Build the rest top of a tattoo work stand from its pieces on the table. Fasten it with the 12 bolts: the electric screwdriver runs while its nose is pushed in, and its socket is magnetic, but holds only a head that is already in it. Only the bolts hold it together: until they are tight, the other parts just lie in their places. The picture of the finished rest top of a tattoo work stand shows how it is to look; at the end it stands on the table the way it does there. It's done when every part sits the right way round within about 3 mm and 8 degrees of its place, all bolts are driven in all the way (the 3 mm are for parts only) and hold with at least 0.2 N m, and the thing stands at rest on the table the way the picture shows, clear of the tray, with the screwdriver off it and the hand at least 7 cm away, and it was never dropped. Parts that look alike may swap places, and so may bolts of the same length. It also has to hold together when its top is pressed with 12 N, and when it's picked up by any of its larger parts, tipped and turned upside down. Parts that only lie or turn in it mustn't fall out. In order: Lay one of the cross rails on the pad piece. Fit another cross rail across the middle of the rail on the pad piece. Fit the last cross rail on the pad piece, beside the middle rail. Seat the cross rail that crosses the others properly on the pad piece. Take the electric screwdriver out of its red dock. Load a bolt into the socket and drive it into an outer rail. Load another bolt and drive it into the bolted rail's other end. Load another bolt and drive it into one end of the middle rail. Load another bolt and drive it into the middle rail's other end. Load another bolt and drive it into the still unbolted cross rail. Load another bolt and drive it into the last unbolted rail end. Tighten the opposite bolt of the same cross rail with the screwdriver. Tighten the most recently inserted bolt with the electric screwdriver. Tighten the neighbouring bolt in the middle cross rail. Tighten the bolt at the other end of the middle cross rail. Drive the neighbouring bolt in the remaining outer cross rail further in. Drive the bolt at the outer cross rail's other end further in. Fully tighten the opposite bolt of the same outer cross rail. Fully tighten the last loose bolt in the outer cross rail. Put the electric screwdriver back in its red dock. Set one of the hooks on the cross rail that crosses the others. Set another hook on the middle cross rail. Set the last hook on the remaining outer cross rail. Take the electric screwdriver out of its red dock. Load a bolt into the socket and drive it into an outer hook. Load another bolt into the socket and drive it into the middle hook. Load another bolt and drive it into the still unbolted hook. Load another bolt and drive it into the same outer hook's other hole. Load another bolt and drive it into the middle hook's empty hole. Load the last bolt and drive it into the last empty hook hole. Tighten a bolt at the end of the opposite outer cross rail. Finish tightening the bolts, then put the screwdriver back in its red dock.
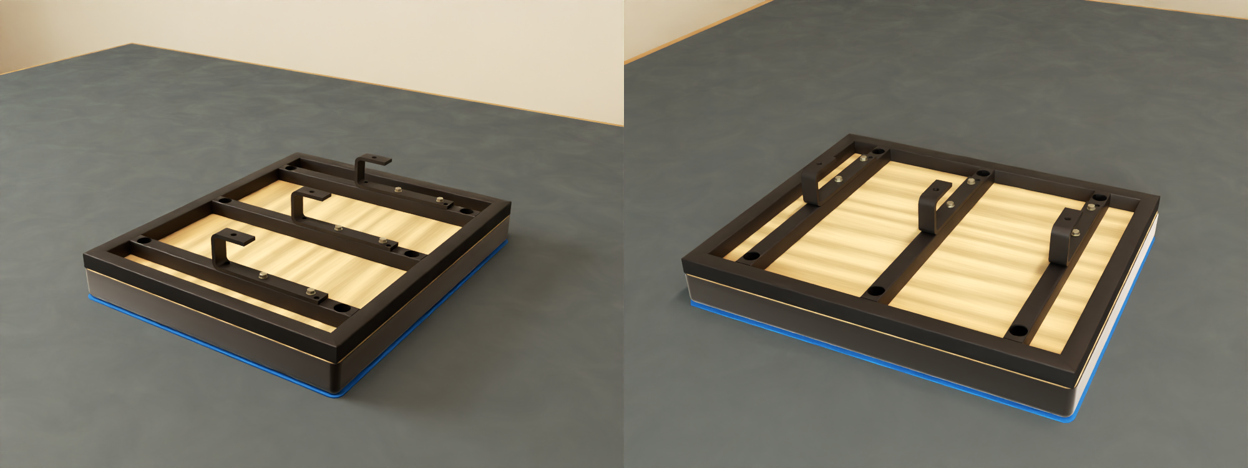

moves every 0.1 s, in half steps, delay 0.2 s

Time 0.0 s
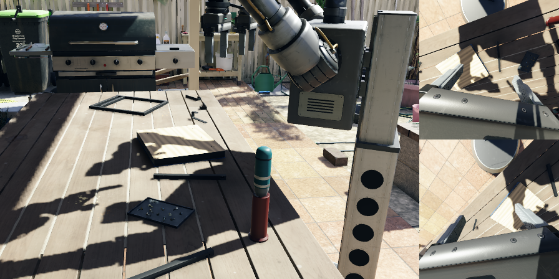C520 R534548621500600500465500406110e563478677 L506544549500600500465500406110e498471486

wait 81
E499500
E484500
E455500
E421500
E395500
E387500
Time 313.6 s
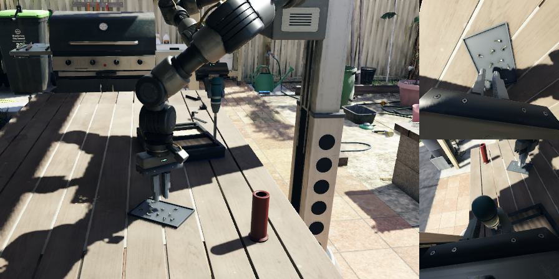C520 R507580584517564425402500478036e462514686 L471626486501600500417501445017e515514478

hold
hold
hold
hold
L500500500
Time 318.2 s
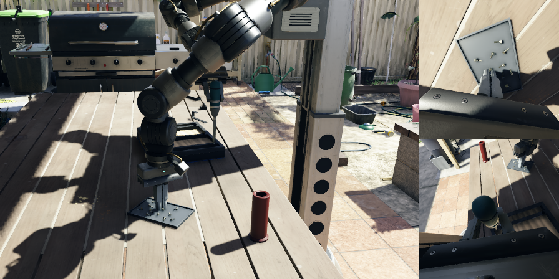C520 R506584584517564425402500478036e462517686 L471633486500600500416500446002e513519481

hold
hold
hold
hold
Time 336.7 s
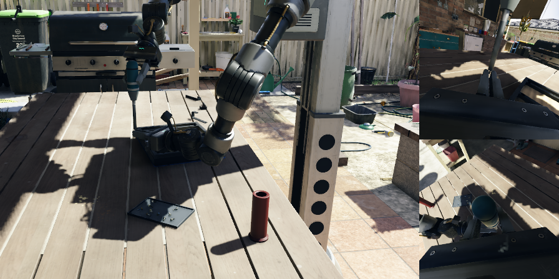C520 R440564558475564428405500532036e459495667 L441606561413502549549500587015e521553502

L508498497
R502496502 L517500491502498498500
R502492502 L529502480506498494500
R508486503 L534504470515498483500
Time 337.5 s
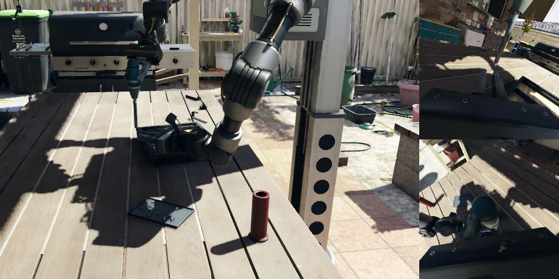C520 R443562560474565428406500533036e458494669 L448608554413510548545479587014e526548492

R564536528500508500500 L520514446563480428500
R550550521500506500500 L520514442561474428500
R531562514500504500500e506546500 L522514442559468428500
R515562507 L522514444559462428503
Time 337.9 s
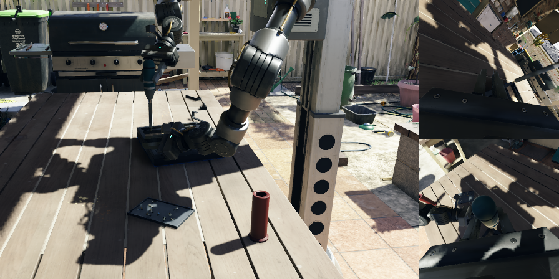C520 R455566565470564429408499539036e459499671 L452610544417531546514431571014e530537481

R506556504 L522514444557456428500e516444463
R500540502 L522512444554452432500
R502526502 L524512444552448432497
R502514502 L526514444550444434500
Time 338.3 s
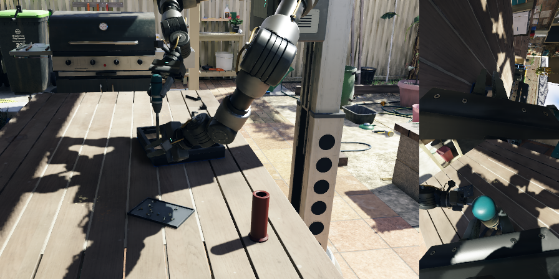C520 R458578566469564430408499540036e460507671 L456613533425552541460415536017e534527473

L524512444546440437500
L524512444542436439500
L524512444538432439500e499468488
L524512442536426441500
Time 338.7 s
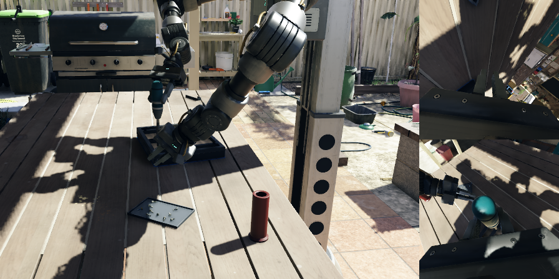C520 R458581566469564430408499540036e461509671 L461616522438570534423438486014e537520469

L524512444532424444503
L526512442528420446500
R500498500 L526510442525418448500
L526510442519416451500e480486501
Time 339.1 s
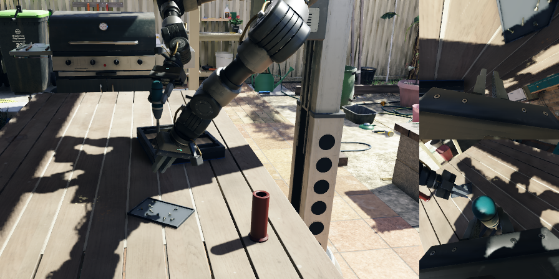C520 R458581566469564430408499540036e461509671 L466618510453585525426478436014e537515467

L526510442515414453497
L524510442511412455500
L526510444505410458500
L526510444501410460500
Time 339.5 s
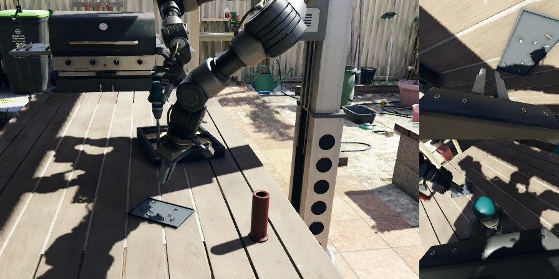C520 R458581566469564430408499540036e461509671 L471620498472595515471506404017e534514468

L524510446498414466500
L523512450494422470500e467508518
L518516465494438476500
L510516475495458484503
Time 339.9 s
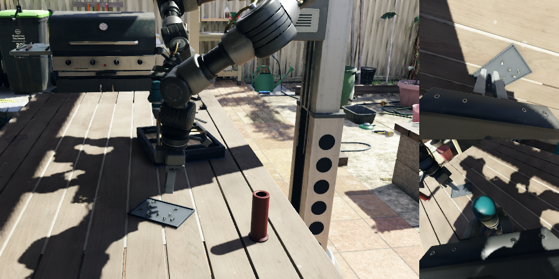C520 R458581566469564430408499540036e461509671 L476622488489599505526508404014e530515470

L507514487495478492500
L504510496
L502504500500498500497
L500502500500500500500
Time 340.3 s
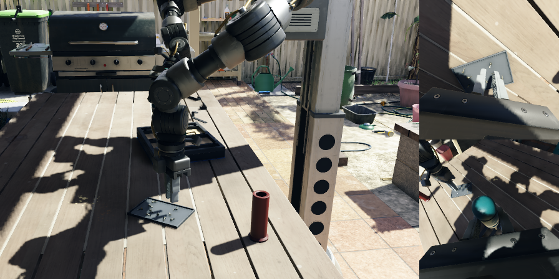C520 R458581566469564430408499540036e461509671 L479625483500600500556500417017e525517473

hold
L500500502
hold
hold
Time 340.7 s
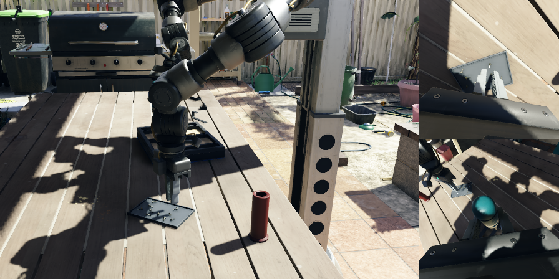C520 R458581566469564430408499540036e461509671 L479626483500600500556500417014e525518473

hold
L500498500500500500503
hold
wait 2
L502500502500500500503
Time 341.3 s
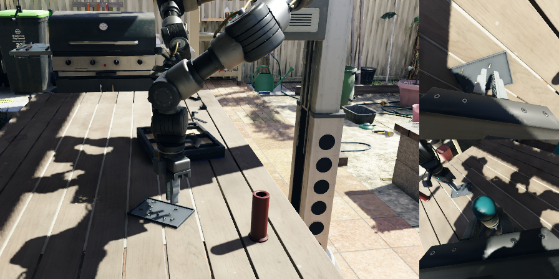C520 R458581566469564430408499540036e461509671 L478626483500600500556500417014e525517473

L502500502500500500497
hold
L500498500
hold
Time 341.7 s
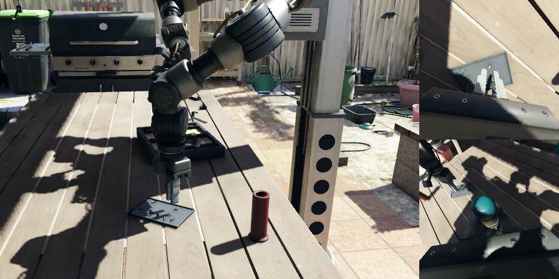C520 R458581566469564430408499540036e461509671 L479626483500600500556500417013e525518473

hold
hold
hold
hold
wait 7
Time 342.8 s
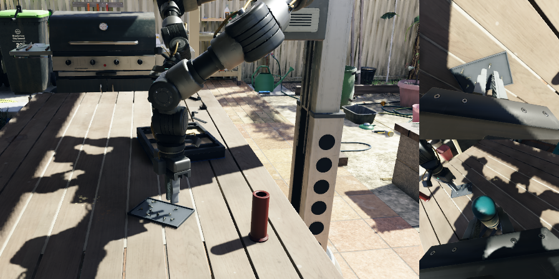C520 R458581566469564430408499540036e461509671 L479625483500600500556500417013e525517473

hold
hold
hold
hold
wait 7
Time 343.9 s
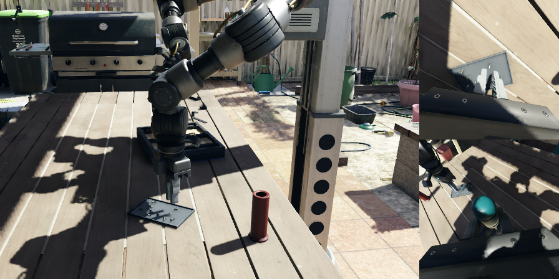C520 R458581566469564430408499540036e461509671 L479625483500600500556500417013e525517473

hold
hold
hold
hold
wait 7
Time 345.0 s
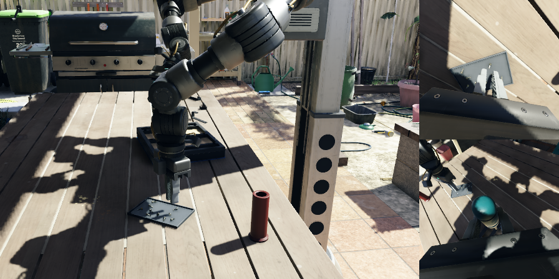C520 R458581566469564430408499540036e461509671 L479625483500600500556500417013e525517473

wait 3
R500500502 L500502500
R502506502 L500508500
R502512502 L500518500
R502512502 L502526500500502500500
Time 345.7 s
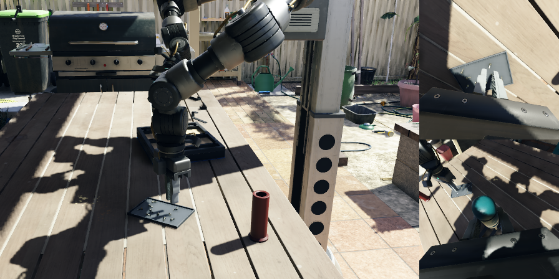C520 R458581566469564430408499540036e461509671 L478626483500600500556500417013e525518473

R500510500 L500530500
R500508500 L500526500
R502506502 L500520500
L502512500
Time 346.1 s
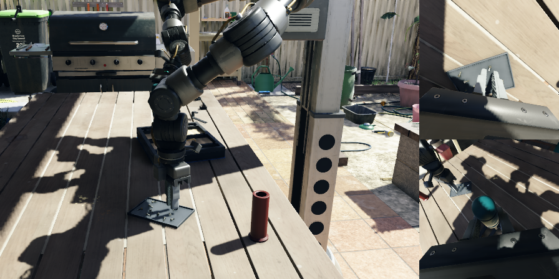C520 R458584566469564430408499540036e461511671 L478631483500600500555500417013e524521475

R502502502500500498500 L500506502
L500504500
R500502500
hold
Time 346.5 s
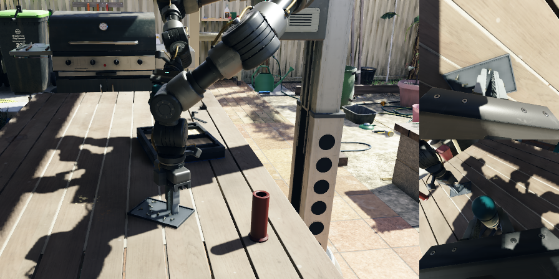C520 R458584566469564430408499540036e461511671 L479633483500600500555500417013e524522476

L500504500500500500497
hold
hold
L498504500500500500497
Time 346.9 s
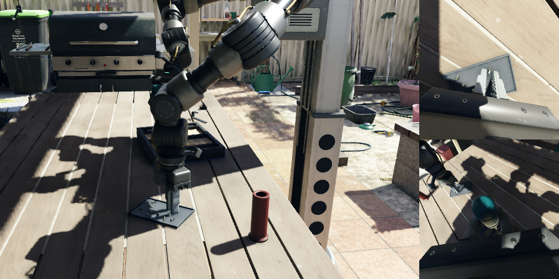C520 R458584566469564430408500540036e461511671 L479633483500600500555500417010e524522476

hold
L500504500500500500497
hold
hold
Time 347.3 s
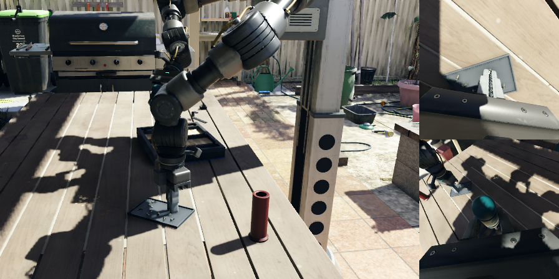C520 R458584566469564430408500540036e461511671 L479633483500600500555500417002e524522476

hold
hold
L500504500500500500508
hold
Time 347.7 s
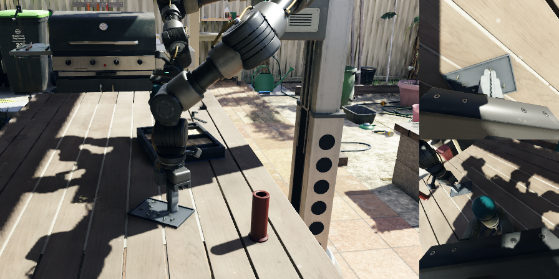C520 R458584566469564429408500540036e461511671 L479633483500600500555500417001e524522476

hold
hold
hold
hold
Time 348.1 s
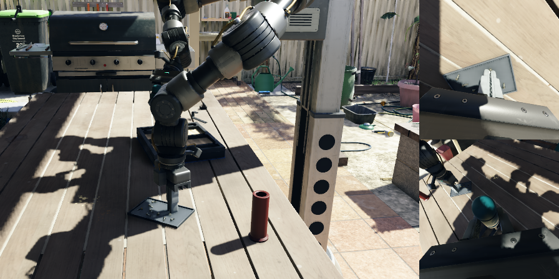C520 R458584566469564429408500540036e461511671 L479633483500600500555500417001e524522476

hold
hold
hold
hold
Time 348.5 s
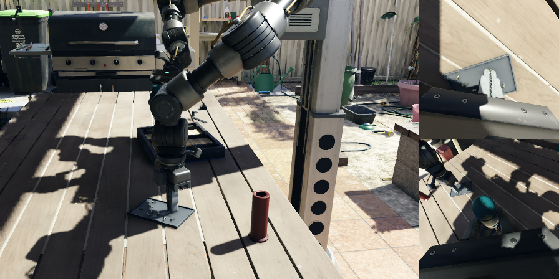C520 R458584566469564429408500540036e461511671 L479633483500600500555500417002e524522476

hold
hold
hold
hold
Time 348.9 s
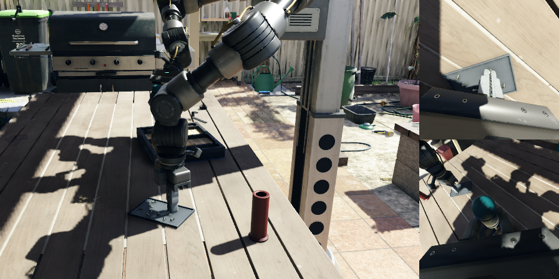C520 R458584566469564430408500540036e461511671 L479633483500600500555500417002e524522476

hold
hold
hold
hold
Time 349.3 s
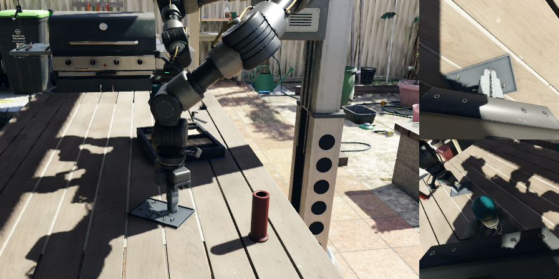C520 R458584566469564430408500540036e461511671 L479633483500600500555500417002e524522476

hold
R500498500
R500492500
hold
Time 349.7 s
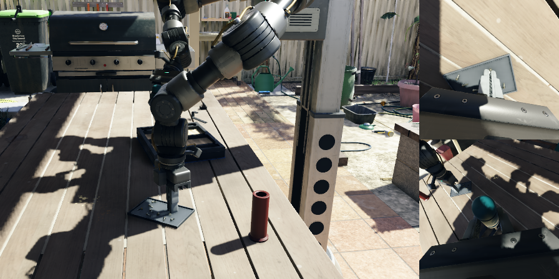C520 R458584566469564429408500540036e461511671 L479633483500600500555500417002e524522476

R498494498
hold
R498500498
R500502498
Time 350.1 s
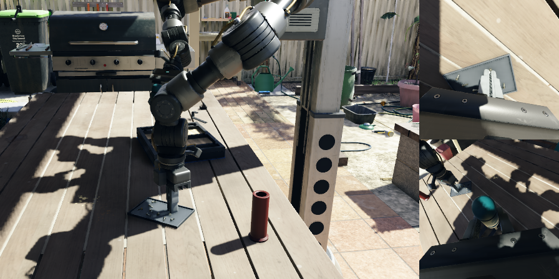C520 R458584566470564430408500540036e461511671 L479633483500600500555500417002e524522476

R500506500
R500504500
hold
hold
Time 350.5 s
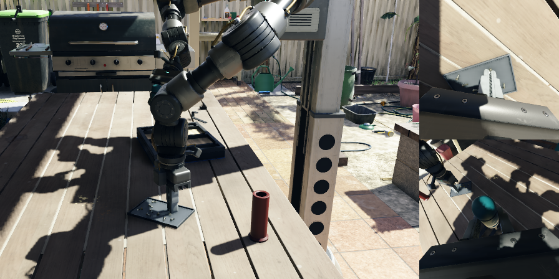C520 R458584566470564430408500540036e461511671 L479633483500600500555500417002e524522476

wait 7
R500498498
R500494498
R498492498
hold
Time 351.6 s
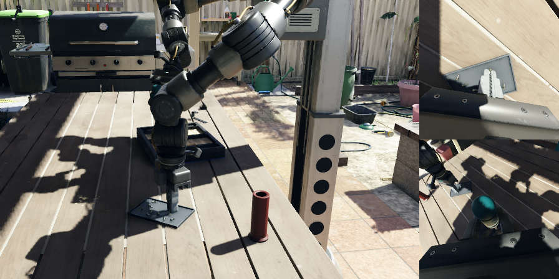C520 R458584566470564430408500540036e461511671 L479633483500600500555500417002e524522476

R500498498
R500502498
R500504500
R500504500
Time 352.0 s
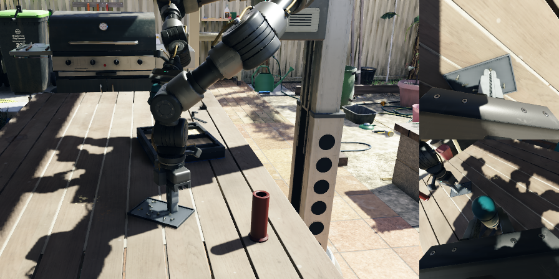C520 R458584566470564430408500540036e461511671 L479633483500600500555500417002e524522476

R500504500
hold
hold
hold
hold
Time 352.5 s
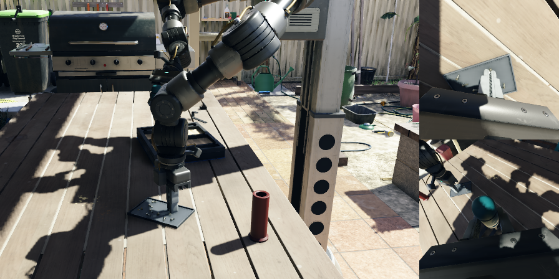C520 R458584566469564430408500540036e461511671 L479633483500600500555500417002e524522476

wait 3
R500500500
R500494500
R500492500
hold
R500496498
R500500498
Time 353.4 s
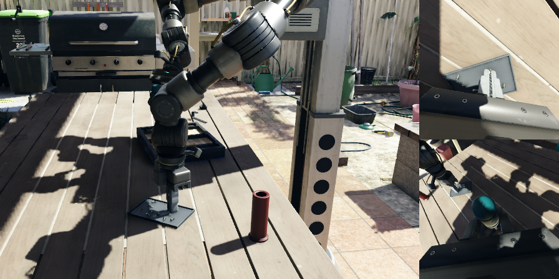C520 R458584566470564430408500540036e461511671 L479633483500600500555500417002e524522476

R500504498
R500506500
hold
R500502500
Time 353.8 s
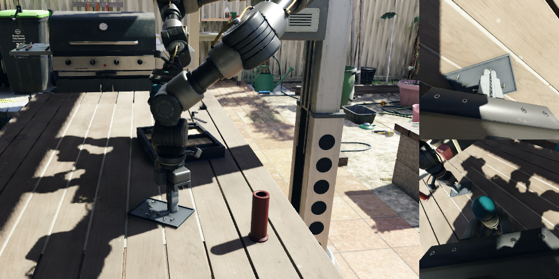C520 R458584566470564430408500540036e461512671 L479633483500600500555500417002e524522476

hold
hold
hold
hold
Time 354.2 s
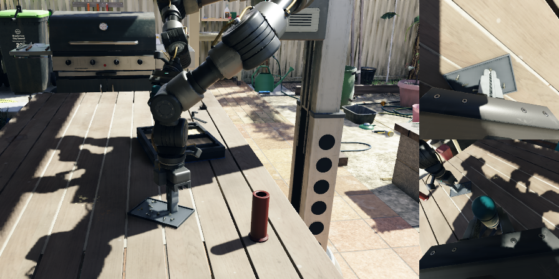C520 R458585566469564430408500540036e461512671 L479633483500600500555500417002e524522476

R502500502
R502504502
hold
hold
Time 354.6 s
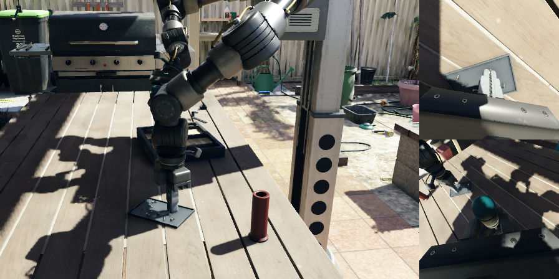C520 R458585566469564430408500540036e461512671 L479633483500600500555500417002e524522476

R500500500
hold
hold
hold
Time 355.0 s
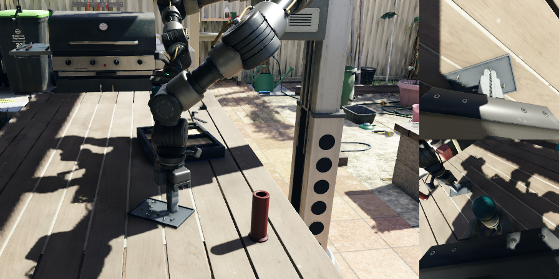C520 R458586566469564429408500540036e462513671 L479633483500600500555500417002e524522476

hold
hold
hold
L500502498
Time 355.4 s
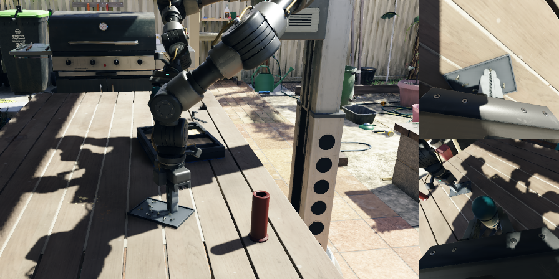C520 R458586566469564430408500540036e462513671 L479633483500600500555500417002e524522476

L500496498
R502502502 L500486500
R502506502 L498470502500502502500
R502508502 L498460506500508502500
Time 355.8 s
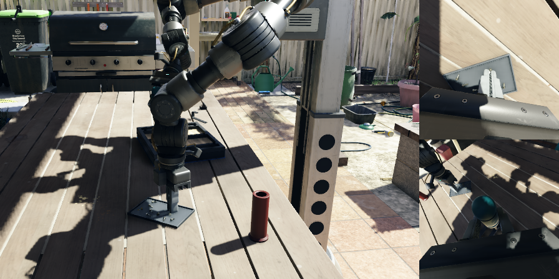C520 R458586566469564430408500540036e462513671 L479633483500600500555500417002e524522475

R502510502 L495456514502522506500
R500512502 L492464527505540512500
R500512500 L486474537505560520500e523474478
L485482545504576526500
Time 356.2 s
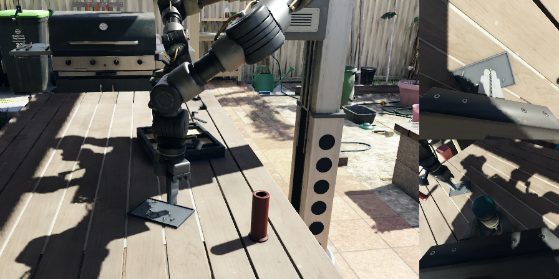C520 R458586566469564429408500540036e462513671 L478626484498600500550501413002e526518473

L484486553502584530500
L482488555500588532500
R500508502 L482490557496588534500
L482490555490588537500
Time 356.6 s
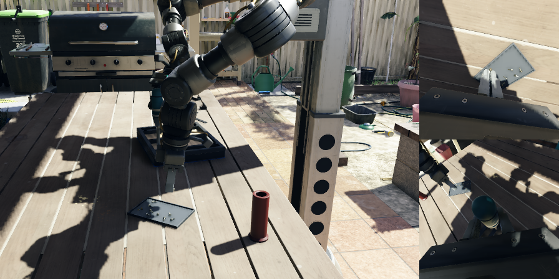C520 R458587566469564430408500540036e462514671 L475622494482598508496508400002e532514469

R500508502 L482490555487586539500e516498493
R502508502 L482490555485584541500
R502508504 L480488556481584545500
L482490555477580546500
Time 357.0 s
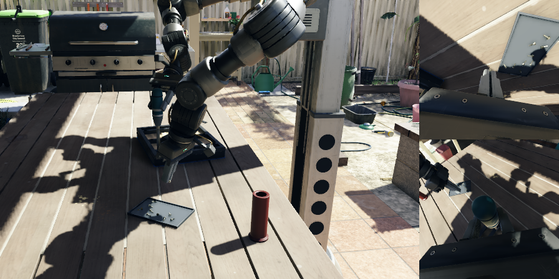C520 R458587566469564429408500540036e462514671 L472620504468593517446496416002e535514468

L482488557471578548500
L482486557469576550500e500512506
R502510504 L482486555465574552500
L482486555464572555500
